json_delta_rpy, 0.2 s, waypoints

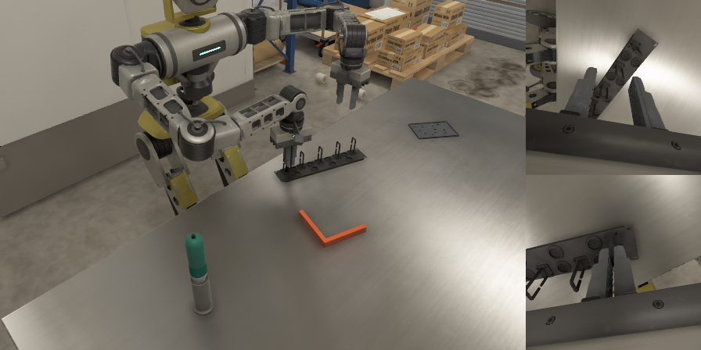R 379 63 827, 0 0 -100, -35 -94 0, 4. L 390 301 939, 0 0 -100, 100 0 0, 39. Base. Camera 1066 -709 1590, -56 54 -62, 69 72 0

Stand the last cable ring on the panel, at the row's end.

{"right": {"position": {"x": -1.8, "y": 0.3, "z": -4.1}, "grip": 0.00}}
